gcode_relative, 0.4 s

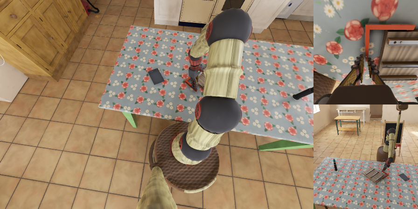R 426 -280 812, -32 -16 -94, 44 -90 0, 12. Base. Camera 32 170 1623, 38 -13 -91, -31 -95 0

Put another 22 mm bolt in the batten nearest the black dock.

G91 G1 X6.4 Y2.7 Z-2.2 A-11.7 B22.0 C-4.2 S12.0
